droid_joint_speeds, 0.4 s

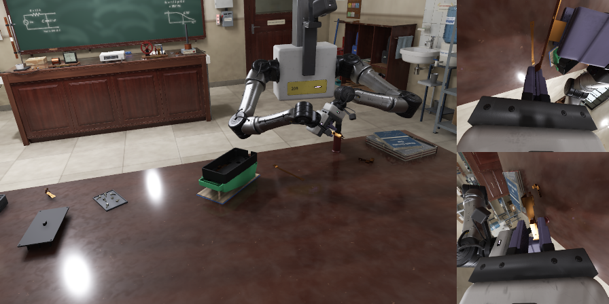R joints 55 25 -53 97 100 -77 39, 489 2 226, -26 76 -60, 21 -56 -80, 20. L joints 64 32 -71 127 63 -73 109, 412 1 212, 21 -54 -82, 27 -77 58, 0. Torso joints 313. Base. Camera 1873 -471 779, -91 2 -41, 5 100 -6

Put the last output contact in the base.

[-0.01, -0.02, -0.02, 0.00, -0.03, 0.02, 0.01, 0.79, 0.00, 0.00, -0.01, 0.00, 0.00, 0.00, 0.00, 1.00, 0.000, 0.000, 0.000, 0.000]
